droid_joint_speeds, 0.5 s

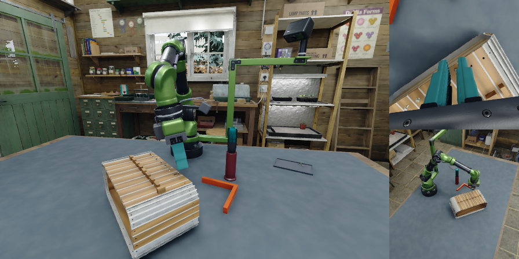R joints 1 28 9 87 -16 81 50, 445 87 160, -7 18 -98, 93 37 0, 13. Camera 864 198 366, -95 -17 -26, -18 98 0

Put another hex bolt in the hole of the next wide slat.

[0.00, 0.02, -0.01, 0.04, 0.04, -0.08, 0.04, 0.86]
